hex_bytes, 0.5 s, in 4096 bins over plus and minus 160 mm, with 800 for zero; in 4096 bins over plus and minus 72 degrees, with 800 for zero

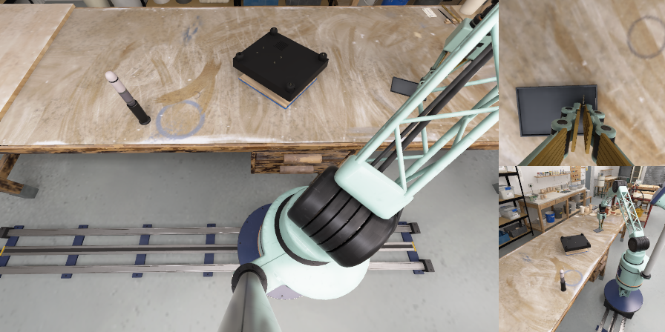R 764 626 672, -4 100 -5, 84 1 -55, 6. Base. Head -26 65. Camera 653, 0 91 42, 100 0 0

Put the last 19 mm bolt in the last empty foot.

7C07BE6D27F07E97D7F60800800800800800
